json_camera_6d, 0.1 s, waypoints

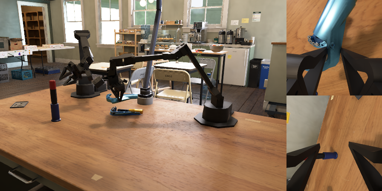R -452 -78 1348, -64 69 -33, 4 47 88, 61. L -129 17 1236, 8 88 47, 45 39 -81, 27. Camera 450, 0 -96 -26
{"right": {"position": [-0.452, -0.078, 1.348], "rotation": [-0.763, -0.557, 0.327, 0.039, 0.467, 0.884], "gripper": 0.061}, "left": {"position": [-0.129, 0.017, 1.236], "rotation": [0.891, -0.271, 0.365, 0.448, 0.388, -0.806], "gripper": 0.027}}

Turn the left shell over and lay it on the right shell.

{"right": {"position": [-0.507, -0.061, 1.371], "rotation": [-0.751, -0.600, 0.275, 0.047, 0.367, 0.929], "gripper": 0.060}, "left": {"position": [-0.128, 0.028, 1.245], "rotation": [0.929, -0.148, 0.338, 0.368, 0.297, -0.881], "gripper": 0.017}}
